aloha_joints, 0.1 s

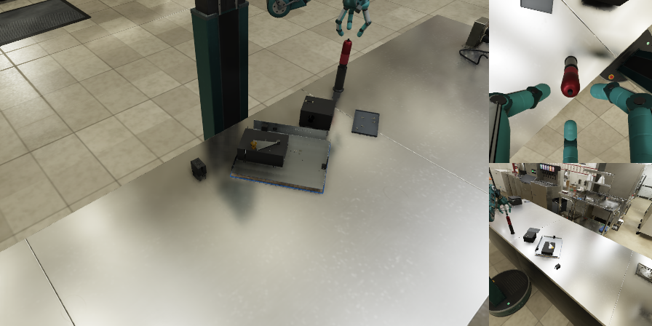R joints -48 11 118 -23 -95 -152, 364 257 269, 0 0 -100, -98 -20 0, 59, tips 0 -38 153, 33 19 152, -33 19 153. Torso joints 816. Base. Camera 1154 -1002 932, -54 48 -69, 67 74 0
[-0.845, 0.192, 2.063, -0.397, -1.657, -2.652, 0.40, 0.000, -0.038, 0.153, 0.033, 0.019, 0.152, -0.033, 0.019, 0.153, 0.816, 0.000, 0.000, 0.000]

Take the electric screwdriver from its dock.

[-0.845, 0.187, 2.057, -0.396, -1.647, -2.648, 0.41, 0.000, -0.039, 0.153, 0.033, 0.019, 0.153, -0.033, 0.019, 0.153, 0.816, 0.000, 0.000, 0.000]
